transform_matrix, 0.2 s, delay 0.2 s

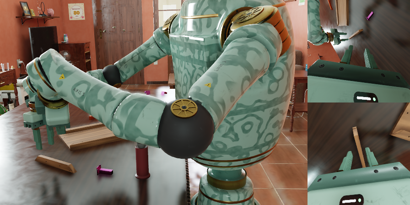R 566 -246 77, -1 1 -100, -74 -67 0, 40. L 497 57 241, -1 -71 -70, 0 70 -71, 35. Base. Camera 469 839 483, -26 -93 -26, -96 27 -3
right matrix: 0.672 -0.740 -0.008 0.566 -0.740 -0.672 0.008 -0.246 -0.011 0.001 -1.000 0.077; gripper: 0.040
left matrix: -1.000 -0.002 -0.007 0.497 0.003 0.704 -0.710 0.057 0.007 -0.710 -0.704 0.241; gripper: 0.035
base: 0.000 0.000 0.000

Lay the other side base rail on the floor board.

right matrix: 0.672 -0.741 -0.007 0.566 -0.741 -0.672 0.010 -0.247 -0.012 -0.001 -1.000 0.077
left matrix: -1.000 0.000 -0.006 0.496 0.004 0.706 -0.708 0.055 0.004 -0.708 -0.706 0.241
base: 0.003 0.006 0.000
